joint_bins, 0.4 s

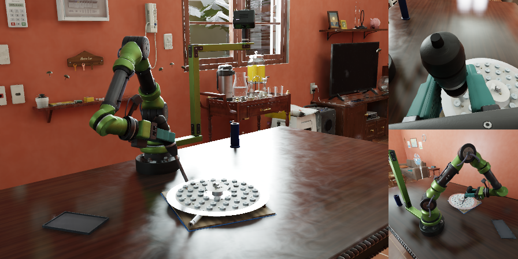R joints 46 33 -6 101 -15 139 -42, 271 -135 950, -2 93 -36, 96 11 24, 36. Camera 1256 -786 1228, -77 60 -21, 62 79 -3

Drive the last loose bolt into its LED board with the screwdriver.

167 162 153 110 90 165 67 72
